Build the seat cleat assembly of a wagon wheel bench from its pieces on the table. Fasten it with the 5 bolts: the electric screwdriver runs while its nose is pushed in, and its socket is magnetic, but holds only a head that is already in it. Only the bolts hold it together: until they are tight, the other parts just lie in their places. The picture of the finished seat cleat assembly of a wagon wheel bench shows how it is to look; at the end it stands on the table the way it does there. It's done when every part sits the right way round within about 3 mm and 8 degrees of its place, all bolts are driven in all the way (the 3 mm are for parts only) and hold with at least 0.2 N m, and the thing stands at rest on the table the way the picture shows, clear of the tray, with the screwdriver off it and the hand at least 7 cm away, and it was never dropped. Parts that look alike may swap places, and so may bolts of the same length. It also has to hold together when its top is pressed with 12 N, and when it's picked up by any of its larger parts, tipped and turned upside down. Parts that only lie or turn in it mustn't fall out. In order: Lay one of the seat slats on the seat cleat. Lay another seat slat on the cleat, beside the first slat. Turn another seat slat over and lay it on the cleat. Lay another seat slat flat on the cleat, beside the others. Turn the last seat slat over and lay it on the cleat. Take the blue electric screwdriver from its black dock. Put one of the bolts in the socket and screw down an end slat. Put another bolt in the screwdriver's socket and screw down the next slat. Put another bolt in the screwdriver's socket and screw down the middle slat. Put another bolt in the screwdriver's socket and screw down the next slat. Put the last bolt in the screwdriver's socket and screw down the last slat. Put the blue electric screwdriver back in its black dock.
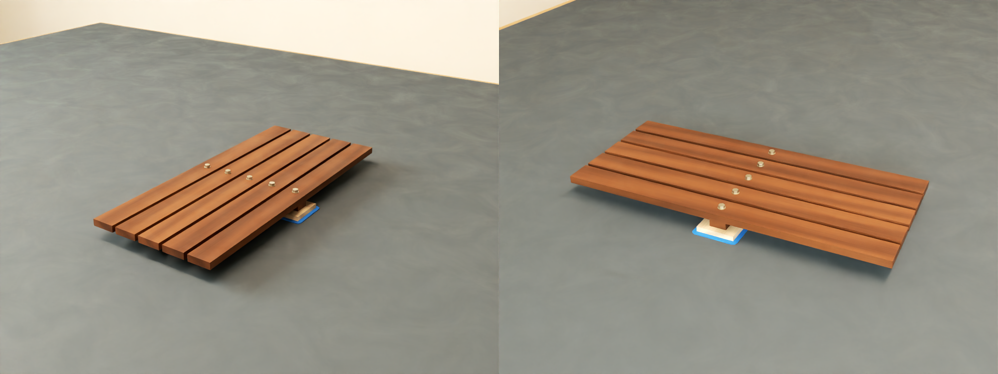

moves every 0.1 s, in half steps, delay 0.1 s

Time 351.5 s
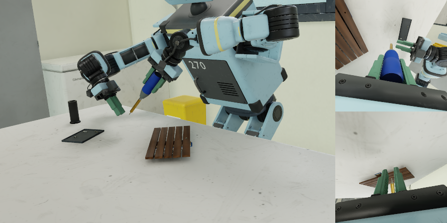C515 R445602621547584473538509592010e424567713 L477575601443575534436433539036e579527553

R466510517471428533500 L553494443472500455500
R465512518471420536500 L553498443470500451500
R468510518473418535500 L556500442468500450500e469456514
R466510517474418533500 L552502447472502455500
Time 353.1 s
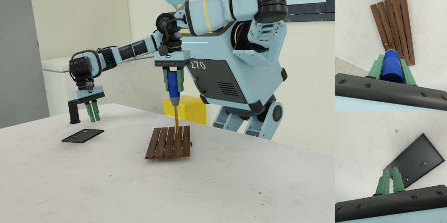C515 R419610634514599492422506437010e422560715 L498575579499600500415500553036e572512558

R466510517500408516500
R469512514502416514500e497488500
R474516513501432511500
R480520509501448508500
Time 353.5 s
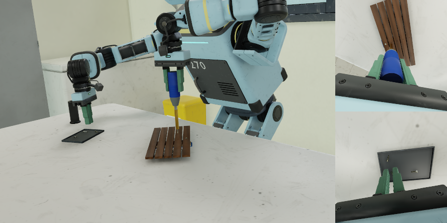C515 R412613637505600497476499403010e422558714 L498576579499600500415500553036e572512558

R488524506502464507500
R495524503502478504500
R498518503
R498512503
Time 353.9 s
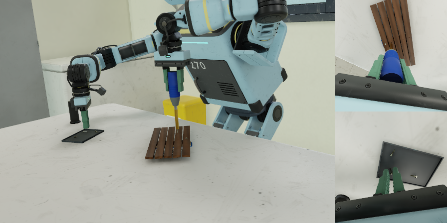C515 R409617638501600500504499400010e422559715 L498575579499600500415500553036e572512558

hold
hold
hold
hold
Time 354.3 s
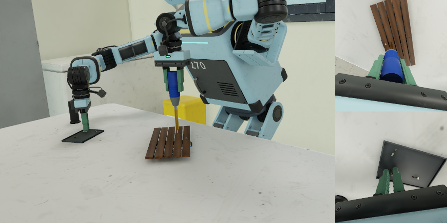C515 R408619639501600500506499400010e422560715 L498575579499600500415500553036e572512558

hold
hold
hold
hold
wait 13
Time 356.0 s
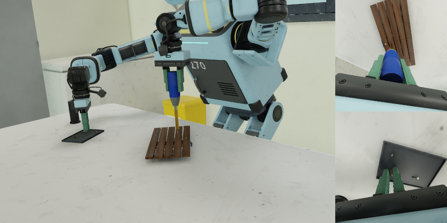C515 R408619639501600500506499400010e422560715 L498575579499600500415500553036e572512558

hold
hold
hold
hold
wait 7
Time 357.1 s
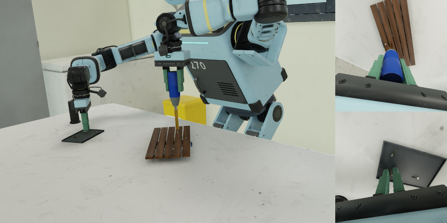C515 R408619639501600500506499400010e422560715 L498575579499600500415500553036e572512558

hold
hold
hold
hold
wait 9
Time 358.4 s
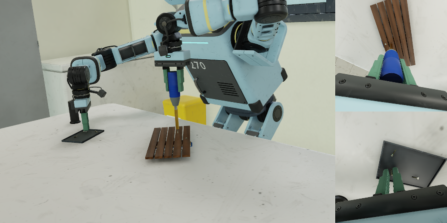C515 R408619639501600500506499400010e422560715 L498575579499600500415500553036e572512558

hold
hold
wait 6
L500500500
L500504500
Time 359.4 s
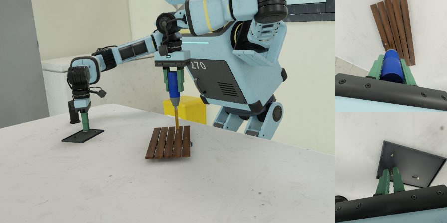C515 R408619639501600500506499400010e422560715 L498575579499600500415500553036e572512558

L499508502
L499510502
L500510500
L500508500
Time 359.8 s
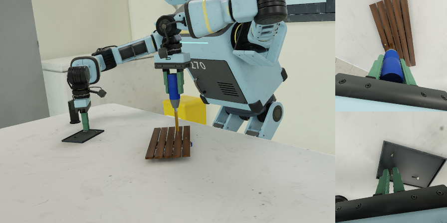C515 R408619639501600500506499400010e422560715 L498578579500600500415500553036e571513557

L500508500
L500508500
L500508500
L500506500
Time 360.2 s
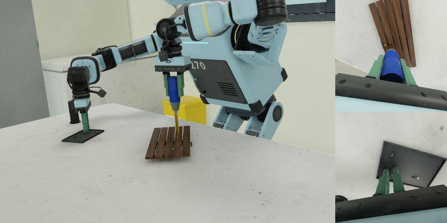C515 R408619639501600500506499400010e422560715 L498580579499600500415500553036e571514557

L500504500
hold
L499500502
L499502502
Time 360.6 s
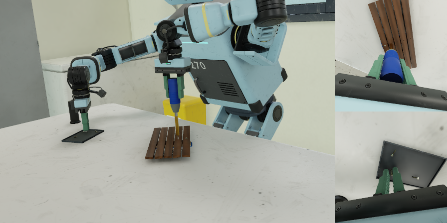C515 R408619639501600500506499400010e422560715 L498581579499600500415500553036e571515557

L500502500
L500502500
L502504501
L502504501
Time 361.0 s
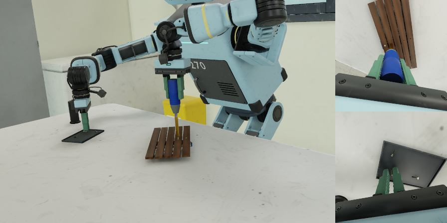C515 R408619639501600500506499400010e422560715 L498582579500600500415500553036e571515557

L500502500
L500502500
L499504502
L499504502
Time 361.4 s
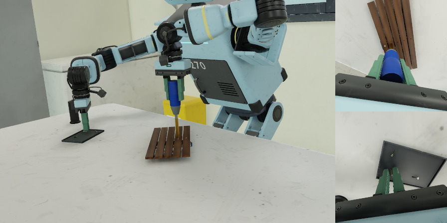C515 R408619639501600500506499400010e422560715 L498583579499600500415500553036e571516556

L499504502
L500506500
L500498500500500500500
hold
hold
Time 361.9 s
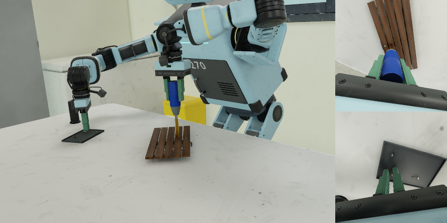C515 R408619639501600500506499400010e422560715 L498583580500600499415500553036e570516557

hold
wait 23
L500502500
L501506498
L501510498
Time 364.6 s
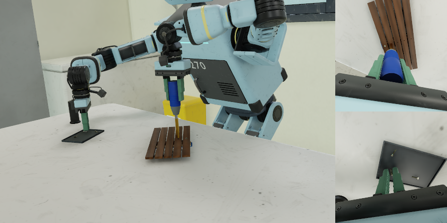C515 R408619639501600500506499400010e422560715 L498583580500600499415500553036e570516557

L500512500
hold
L500508500
L500508500
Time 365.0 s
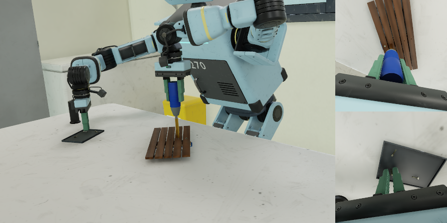C515 R408619639501600499506499400010e422560715 L498584580500600499415500553036e570516556

hold
hold
hold
L500508500
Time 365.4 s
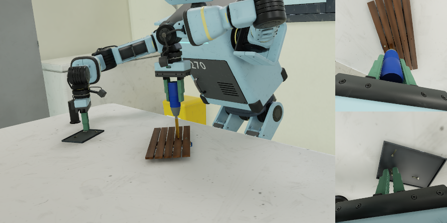C515 R408619639501600500506499400010e422560715 L498584580500600499415501553036e570516556

hold
hold
L501508498
hold
